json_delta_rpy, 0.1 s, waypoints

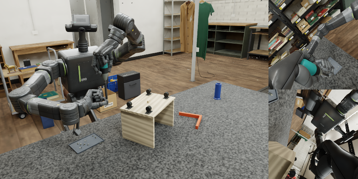R 520 -90 215, 15 99 -7, -99 16 4, 0, tips 18 39 106, 19 51 108, 7 45 63, -10 43 56, -22 42 51. L 523 -100 359, -1 0 -100, 11 99 0, 29, tips 16 -23 124, 24 -66 125, 6 -66 125, -10 -43 56, -22 -42 51. Base. Camera 1336 -492 600, -77 53 -35, 57 82 -4

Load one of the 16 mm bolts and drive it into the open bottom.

{"right": {"position": {"x": 0.4, "y": 0.3, "z": -0.3}, "rotation": {"roll": -0.9, "pitch": 0.1, "yaw": 0.0}, "thumb": {"thumb_x": 1.8, "thumb_y": 14.7, "thumb_z": -9.2}, "index": {"index_x": 2.4, "index_y": -12.4, "index_z": -8.6}, "middle": {"middle_x": 0.0, "middle_y": -0.5, "middle_z": 0.5}, "ring": {"ring_x": -0.1, "ring_y": 0.1, "ring_z": -0.1}, "little": {"little_x": 0.3, "little_y": 0.0, "little_z": 0.2}}, "left": {"position": {"x": 0.0, "y": 0.2, "z": 1.0}, "rotation": {"roll": 0.0, "pitch": 0.3, "yaw": 0.2}, "grip": 0.15, "thumb": {"thumb_x": 2.4, "thumb_y": -27.2, "thumb_z": -8.1}, "index": {"index_x": -2.6, "index_y": 14.4, "index_z": -4.7}, "middle": {"middle_x": 0.0, "middle_y": 11.5, "middle_z": -4.1}, "ring": {"ring_x": -0.1, "ring_y": 0.5, "ring_z": 0.2}, "little": {"little_x": 0.6, "little_y": 0.7, "little_z": 0.3}}, "base": {"forward": 0.0, "left": -0.1, "turn_left": 0.0}}
